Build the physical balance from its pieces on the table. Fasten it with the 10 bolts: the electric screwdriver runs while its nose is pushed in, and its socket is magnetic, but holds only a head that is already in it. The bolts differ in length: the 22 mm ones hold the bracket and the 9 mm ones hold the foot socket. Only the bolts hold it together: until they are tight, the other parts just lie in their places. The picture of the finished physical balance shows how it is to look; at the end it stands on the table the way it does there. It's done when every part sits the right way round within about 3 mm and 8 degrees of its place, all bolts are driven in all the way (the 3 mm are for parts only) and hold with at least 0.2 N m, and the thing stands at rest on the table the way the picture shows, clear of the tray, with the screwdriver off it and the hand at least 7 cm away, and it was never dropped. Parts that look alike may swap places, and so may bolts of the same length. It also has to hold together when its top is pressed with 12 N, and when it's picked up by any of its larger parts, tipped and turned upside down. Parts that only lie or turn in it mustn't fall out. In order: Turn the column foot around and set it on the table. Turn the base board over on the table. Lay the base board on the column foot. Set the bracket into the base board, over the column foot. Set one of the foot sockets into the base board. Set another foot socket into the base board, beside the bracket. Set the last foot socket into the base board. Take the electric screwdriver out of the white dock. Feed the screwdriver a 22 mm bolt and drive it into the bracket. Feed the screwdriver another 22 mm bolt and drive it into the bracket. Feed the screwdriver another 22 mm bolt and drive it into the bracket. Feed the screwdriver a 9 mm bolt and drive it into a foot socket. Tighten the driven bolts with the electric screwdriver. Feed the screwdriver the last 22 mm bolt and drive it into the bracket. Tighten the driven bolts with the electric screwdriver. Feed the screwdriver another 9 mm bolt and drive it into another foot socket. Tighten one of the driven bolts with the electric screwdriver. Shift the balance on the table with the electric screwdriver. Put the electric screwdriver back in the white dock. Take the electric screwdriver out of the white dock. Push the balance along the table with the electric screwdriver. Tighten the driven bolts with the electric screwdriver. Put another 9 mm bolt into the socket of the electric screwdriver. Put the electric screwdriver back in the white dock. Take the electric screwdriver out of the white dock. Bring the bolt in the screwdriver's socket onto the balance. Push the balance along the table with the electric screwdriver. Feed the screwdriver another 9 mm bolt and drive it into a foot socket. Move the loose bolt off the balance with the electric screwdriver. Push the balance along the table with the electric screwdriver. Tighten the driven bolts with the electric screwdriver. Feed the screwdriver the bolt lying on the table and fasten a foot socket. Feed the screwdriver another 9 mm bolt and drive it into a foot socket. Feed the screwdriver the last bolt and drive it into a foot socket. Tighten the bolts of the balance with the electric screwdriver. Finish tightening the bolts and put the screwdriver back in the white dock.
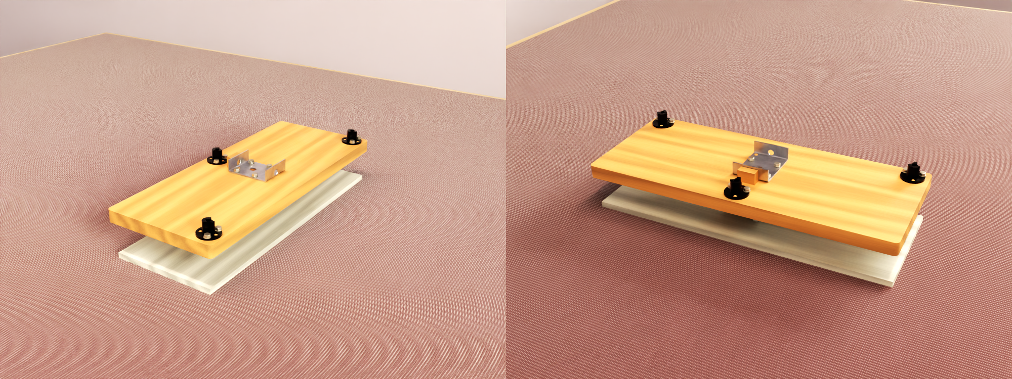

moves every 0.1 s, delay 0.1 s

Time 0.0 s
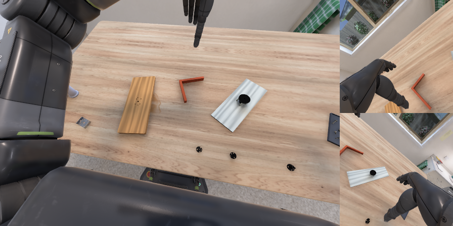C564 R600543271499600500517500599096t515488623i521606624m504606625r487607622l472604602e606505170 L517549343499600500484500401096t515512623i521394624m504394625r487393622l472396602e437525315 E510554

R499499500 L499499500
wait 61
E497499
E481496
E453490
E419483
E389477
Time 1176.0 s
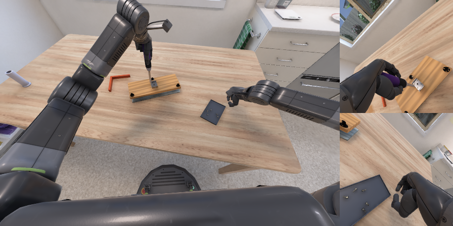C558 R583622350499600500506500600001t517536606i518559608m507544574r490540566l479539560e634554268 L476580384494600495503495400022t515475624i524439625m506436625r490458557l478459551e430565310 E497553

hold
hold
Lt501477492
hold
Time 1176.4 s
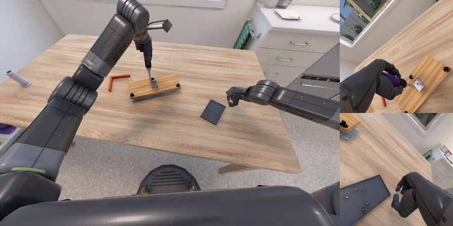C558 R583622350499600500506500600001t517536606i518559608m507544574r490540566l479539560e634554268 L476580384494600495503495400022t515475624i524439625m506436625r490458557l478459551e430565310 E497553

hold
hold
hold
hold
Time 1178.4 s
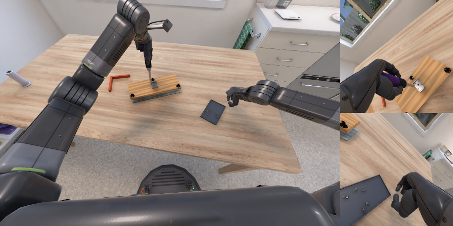C558 R583622350499600500506500600001t517536606i518559608m507544574r490540566l479539560e634554268 L476580384494600495503495400022t515475624i524439625m506436625r490458557l478459551e430565310 E497553

hold
hold
hold
hold
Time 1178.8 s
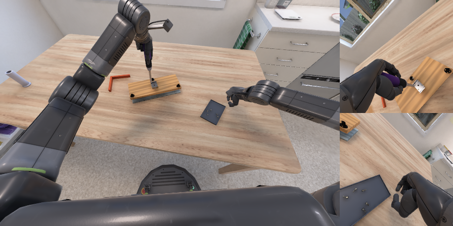C558 R583622350499600500506500600001t517536606i518559608m507544574r490540566l479539560e634554268 L476580385494600495503495400022t515475624i524439625m506436625r490458557l478459551e431565310 E497553

hold
hold
hold
hold
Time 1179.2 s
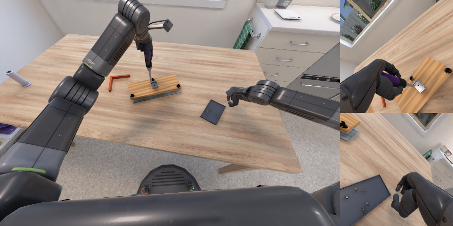C558 R583622350499600500506500600001t517536606i518559608m507544574r490540566l479539560e634554268 L476580385494600495503495400022t515475624i524439625m506436625r490458557l478459551e430565310 E497553

hold
hold
hold
hold
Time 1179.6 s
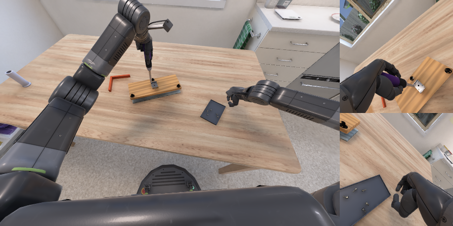C558 R583622350499600500506500600001t517536606i518559608m507544574r490540566l479539560e634554268 L476580385494600495503495400022t515475624i524439625m506436625r490458557l478459551e430565310 E497553

hold
hold
hold
L499499499
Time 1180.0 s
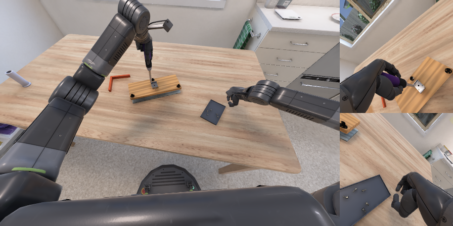C558 R583622350499600500506500600001t517536606i518559608m507544574r490540566l479539560e634554268 L476580385494600495503495400022t515475624i524439625m506436625r490458557l478459551e430565310 E497553

L500500499
L501503499
L501506498
L499506498
